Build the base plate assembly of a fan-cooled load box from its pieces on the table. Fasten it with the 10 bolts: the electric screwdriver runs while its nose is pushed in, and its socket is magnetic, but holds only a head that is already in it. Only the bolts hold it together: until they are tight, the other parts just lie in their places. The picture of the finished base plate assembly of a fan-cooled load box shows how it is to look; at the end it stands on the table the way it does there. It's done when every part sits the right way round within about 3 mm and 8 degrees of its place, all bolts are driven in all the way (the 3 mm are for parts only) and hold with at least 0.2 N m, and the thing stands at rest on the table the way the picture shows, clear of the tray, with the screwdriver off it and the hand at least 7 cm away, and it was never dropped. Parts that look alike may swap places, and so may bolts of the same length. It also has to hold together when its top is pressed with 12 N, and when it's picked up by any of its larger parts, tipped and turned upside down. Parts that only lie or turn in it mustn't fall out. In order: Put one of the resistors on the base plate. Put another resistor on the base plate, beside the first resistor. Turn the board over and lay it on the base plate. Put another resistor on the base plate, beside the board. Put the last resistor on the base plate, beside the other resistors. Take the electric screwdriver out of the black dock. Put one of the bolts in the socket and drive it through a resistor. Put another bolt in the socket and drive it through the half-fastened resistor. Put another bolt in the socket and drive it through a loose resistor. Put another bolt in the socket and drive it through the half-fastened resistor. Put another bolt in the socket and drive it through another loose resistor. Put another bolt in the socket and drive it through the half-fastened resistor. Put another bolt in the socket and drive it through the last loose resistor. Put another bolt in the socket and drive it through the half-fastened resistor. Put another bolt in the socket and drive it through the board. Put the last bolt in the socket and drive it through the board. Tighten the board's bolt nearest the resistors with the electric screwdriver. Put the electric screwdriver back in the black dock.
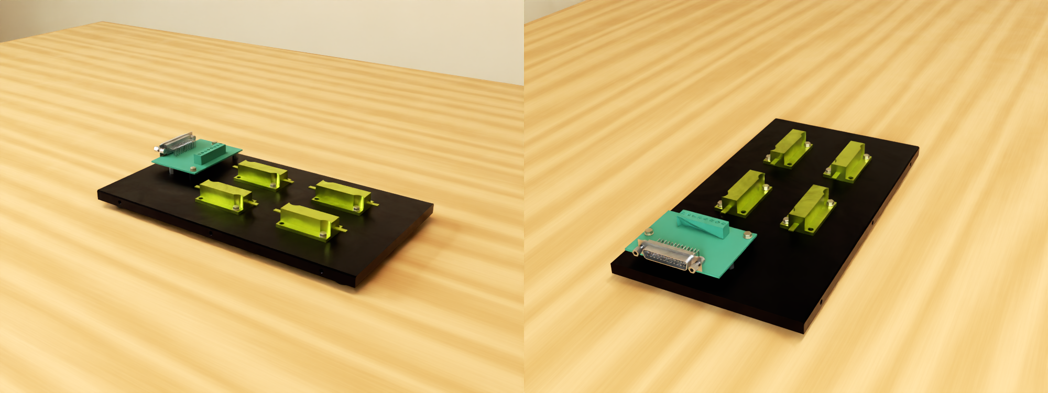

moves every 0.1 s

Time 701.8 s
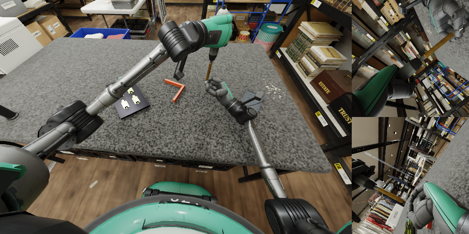C557 R529589348404474513514497599000t518541606i519553607m507545563r490543556l478542551e572601234 L533544363517505598402489518000t534436603i520461566m505462566r491466562l478468559e432572290

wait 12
Li502492492
hold
hold
Lr499493493
Li501492492
R500499499500499500500 Lm501493493
R499499499500493500500 L500500500
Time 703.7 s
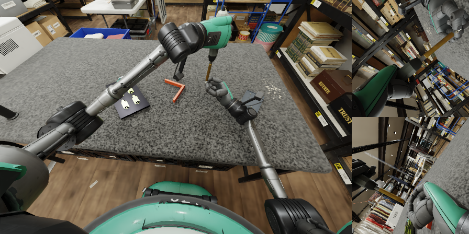C557 R529589348404474512513497599000t518541606i519553607m507545563r490543556l478542551e573601234 L533544363518505598402489518000t535436603i521461566m506462566r490466562l478468559e432572290

R498499498500485500500 L500500500499501500500
R499500499500481500500 L500500500499502500500l499492489
R500500500500480500500 Lm500493493
R500499500500480500500 L500499500500502500500
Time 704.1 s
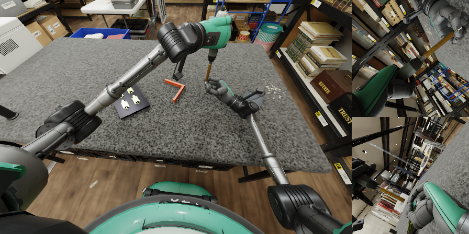C557 R529589347404474490491497600000t518541606i519553607m507545563r490543556l478542551e576597244 L533545363519506598403489520000t535436603i521461566m506462566r491466562l478468559e431571290

R500499500500481499500 L500499500i500492492m499493493
R500499500500487499500
R500499500 L500499499499501500500
L500499499l500492489
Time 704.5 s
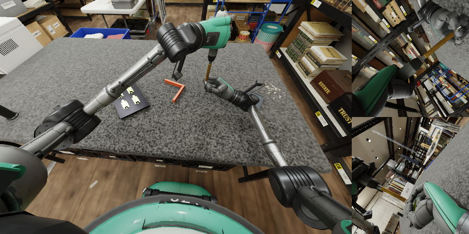C557 R529589346407474473472497596000t518541606i519553607m507545563r490543556l478542551e577592253 L533545363521505598403489521000t534436603i520461566m505462566r490466562l478468559e430571290

hold
hold
Li501492492
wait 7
Lr499493492
hold
Li502492492
hold
hold
R500498499
